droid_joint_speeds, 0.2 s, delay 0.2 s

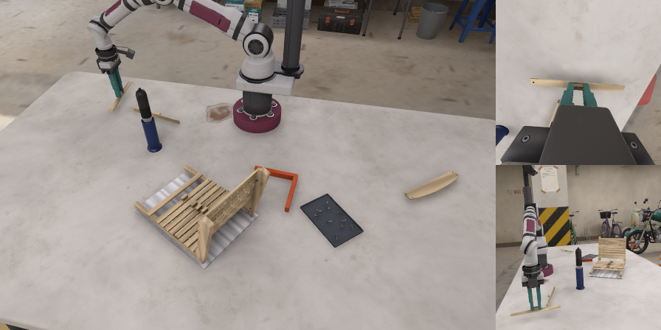R joints 89 59 64 -18 66 -23, 8 -520 48, -1 1 -100, -100 -10 0, 17. Camera 993 191 765, -69 -16 -70, -22 98 -1

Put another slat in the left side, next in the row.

[-0.42, -0.20, 0.27, -0.04, 0.03, -0.36, 0.83]
